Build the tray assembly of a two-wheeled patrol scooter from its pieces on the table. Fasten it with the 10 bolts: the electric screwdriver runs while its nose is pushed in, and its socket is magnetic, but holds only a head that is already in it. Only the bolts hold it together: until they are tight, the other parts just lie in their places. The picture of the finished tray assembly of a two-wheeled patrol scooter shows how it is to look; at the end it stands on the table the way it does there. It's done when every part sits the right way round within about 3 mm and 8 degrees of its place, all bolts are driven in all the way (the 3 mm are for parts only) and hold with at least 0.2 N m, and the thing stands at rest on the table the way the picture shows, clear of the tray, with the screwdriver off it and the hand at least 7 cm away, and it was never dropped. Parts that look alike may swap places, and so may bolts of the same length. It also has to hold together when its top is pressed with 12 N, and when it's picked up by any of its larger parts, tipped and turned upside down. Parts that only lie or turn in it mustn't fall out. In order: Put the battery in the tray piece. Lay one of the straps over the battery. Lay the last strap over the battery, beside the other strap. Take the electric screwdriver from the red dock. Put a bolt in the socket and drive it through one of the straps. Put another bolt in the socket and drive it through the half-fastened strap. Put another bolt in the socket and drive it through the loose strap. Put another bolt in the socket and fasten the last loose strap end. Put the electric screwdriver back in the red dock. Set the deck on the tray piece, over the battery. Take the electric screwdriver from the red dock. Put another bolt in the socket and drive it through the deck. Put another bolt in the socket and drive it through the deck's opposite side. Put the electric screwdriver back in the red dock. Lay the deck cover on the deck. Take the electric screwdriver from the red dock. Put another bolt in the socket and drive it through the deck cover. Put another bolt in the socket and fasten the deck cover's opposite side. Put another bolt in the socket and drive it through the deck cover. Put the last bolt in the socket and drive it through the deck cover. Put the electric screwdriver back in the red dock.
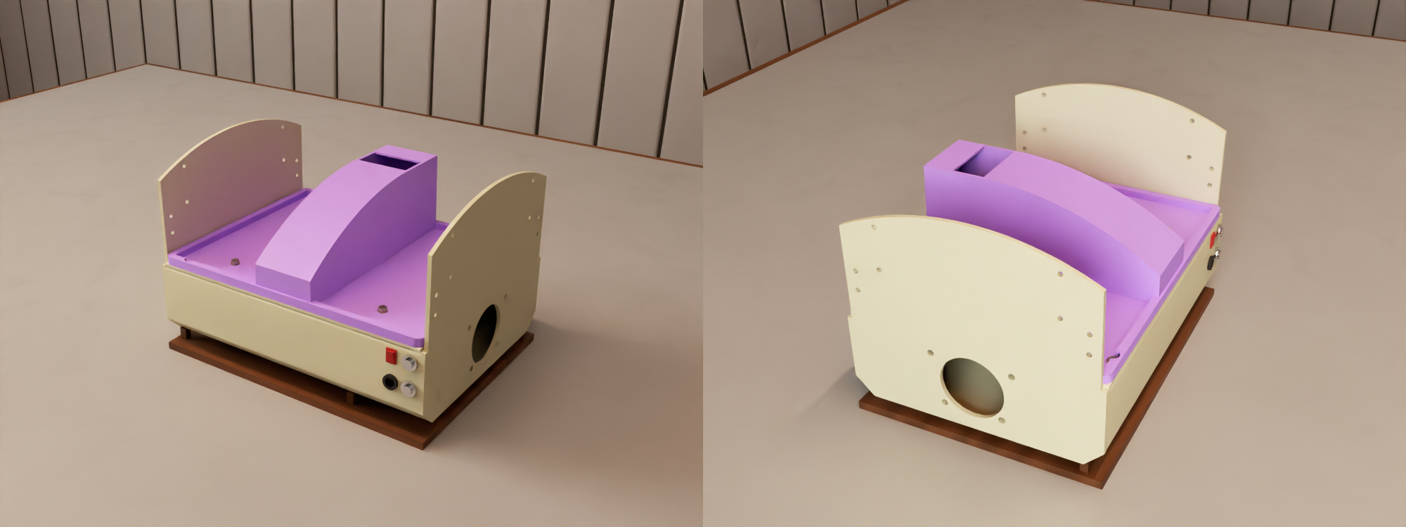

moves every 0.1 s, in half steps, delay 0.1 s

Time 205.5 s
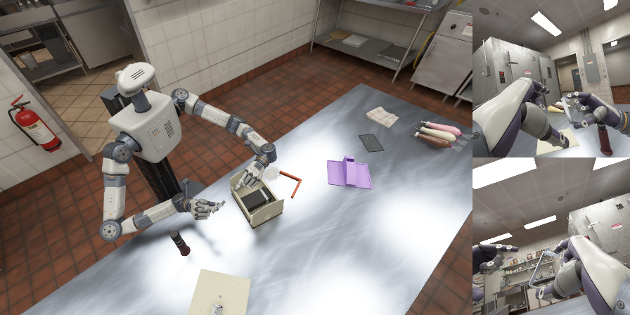C549 R468706368600497492493424436051t515501625i514588626m506545563r490543556l479542551e346739364 L486698383433550446502575566067t515509624i515397625m506457574r490460566l479461560e484710494

R512510512503488495500 L478516485
L481512489
L486508491
R500500500 L492506494
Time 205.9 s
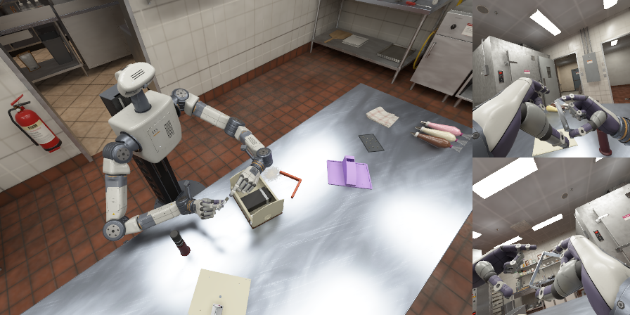C549 R470708371600493499494425434051t515501625i514588626m506545563r490543556l479542551e347740364 L482701380433550446502575566067t515509624i515397625m506457574r490460566l479461560e483712493

L495504496
hold
hold
hold
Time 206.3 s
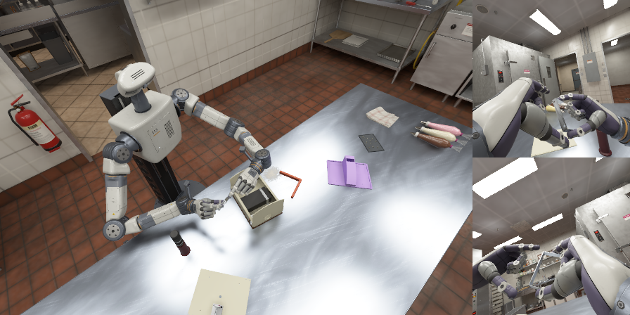C549 R470708371600494499495425434051t515501625i514588626m506545563r490543556l479542551e347740364 L481701379433550446502575566067t515509624i515397625m506457574r490460566l479461560e483712492

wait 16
Rt501516500 L497502496498502499500
L494504490498504499500
L487508485500504500500
L483512483500502500500
L481514484
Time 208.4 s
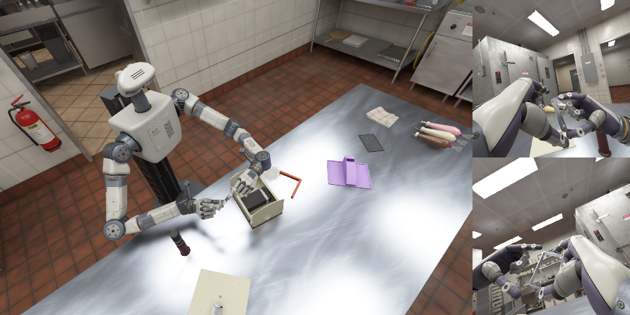C549 R470708371600494499494425434051t515501625i514589626m506545563r490543556l479542551e347740364 L479703377432550447504575566067t515509624i515397625m506457574r490460566l479461560e481713489

L483512485e495500491
L489508490
L495504496
hold
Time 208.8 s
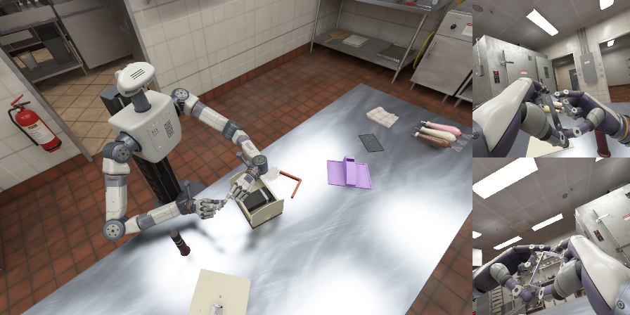C549 R470708371600493499494425434051t515501625i514589626m506545563r490543556l479542551e347739364 L476705375432550447504575566067t515509624i515397625m506457574r490460566l479461560e480713488

hold
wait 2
Ri502486500
Lt500497501i500504501
Lt500487501i500514501
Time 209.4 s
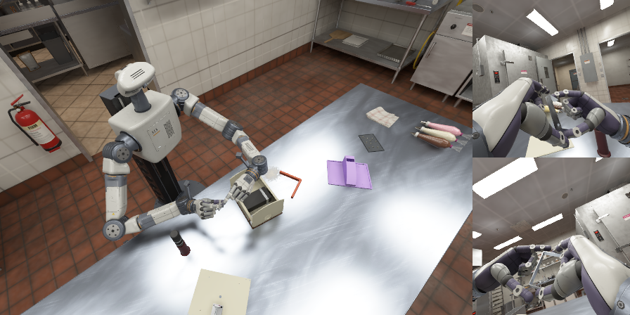C549 R470708371600494499495425434051t515501625i515589626m506545563r490543556l479542551e347740364 L475705374432550447504575566066t515509624i515398625m506457574r490460566l479461560e480713488

Lt500487500
Li500510499
Lt500502500i501499500
Rt500515501 Lt500500501i501503501r500500499l500500499
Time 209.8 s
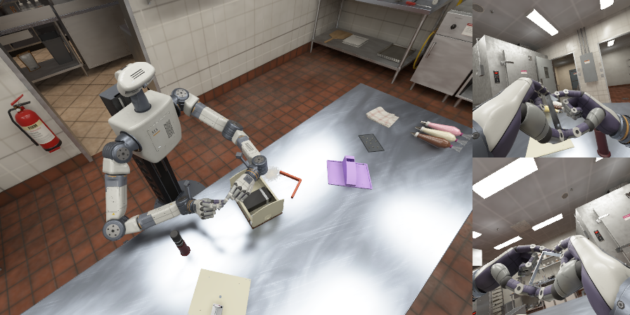C549 R470708371600494499495425434051t515501625i516589626m506545563r490543556l479542551e347740364 L475705374432550447504575566051t515499624i515409625m506457574r490460566l479461560e480713488

Lt501494501i501508501m500500497r500500497l500500498
Rt501515501 Lt500491501i500511501l501500497
Lm500500497r500500497
Ri500487499 Lt500490500i500511500m500500497r500500497l501499497
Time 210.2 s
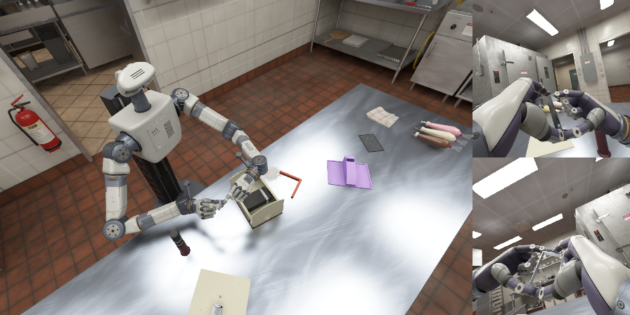C549 R470708371600494499495425434051t515501625i516588626m506545563r490543556l479542551e347739364 L475705374432550447504575566050t515498625i515410626m506457571r490460563l479461557e480713488

Lm500500497r500500497
Lm500500497r500500497l500500498
Lm500500497r500500497l500500498
Lm500500497l500500498
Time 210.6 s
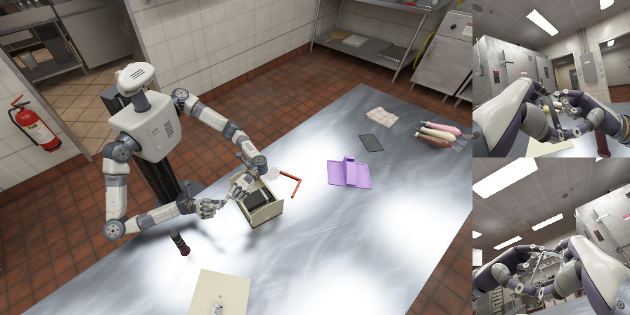C549 R470708371600494499495425434051t515501625i516588625m506545563r490543556l479542551e347739364 L475705374432550447504575566050t515498625i515410626m506456568r490460560l479460554e480713488

Lm500500497r500499497l500499498
Lm500500497
Rt502516501 Lm500499498l500499499
Lr499499499l500499499
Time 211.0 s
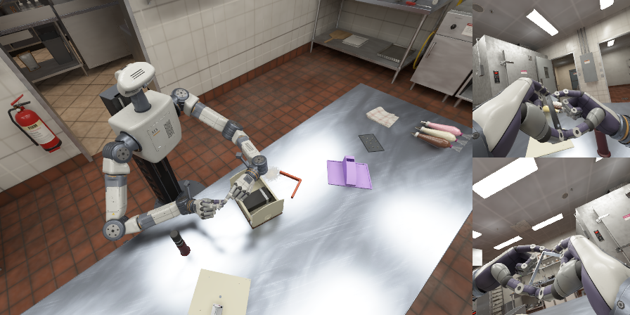C549 R470708371600494499495425434051t515500625i515588625m506545563r490543556l479542551e347739364 L475705374432550447504575566050t515498625i515410626m506456564r490459557l479460552e480713488

Lm500499499
Lr500499499l500499499
Lr500498499
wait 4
Rt501514500i500489500
Rt501506500i500495500
Rt500499500i500501500 Lt500491501
Rt500497500i500503500
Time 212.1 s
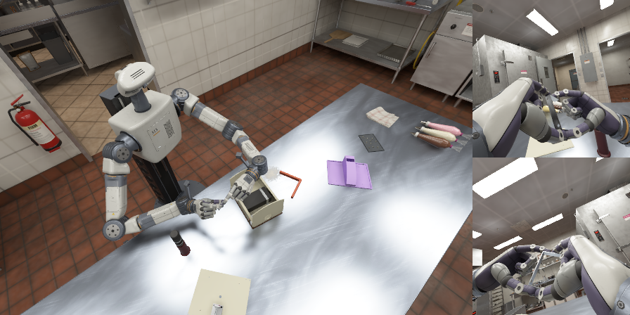C549 R470708371600494499495425434052t516500624i515588625m506545563r490543556l479542551e347739364 L475705374432550447504575566051t515498625i515410626m506455563r490457556l478458551e480713488

Rt500496501i500505500
Rt500491499i500514500m500499504r500498502l500499501 Lt500490501
Rt500491498i500511499m500500506r500498506l500499503
Rt500494499i500507500m500500506r500500505l500499504
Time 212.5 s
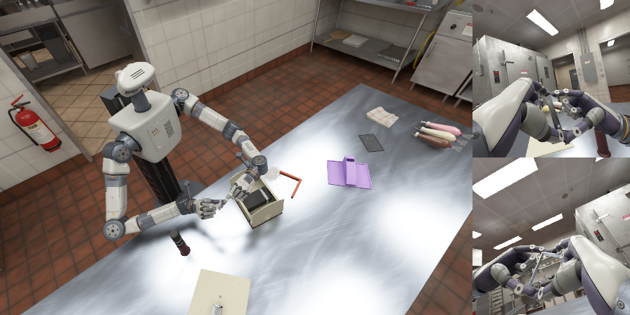C549 R470708371600493499494425434064t515492624i515599625m506544565r490542557l478541552e347739364 L475705374432550447504575566051t515499625i515411625m506455563r490457556l478458551e480713488

Rt500501500m500500506r500499503l501497504
Rm500499505r500500502l500498505
Rm500499504r500500502l500499504
Rr500500502 Li501510501
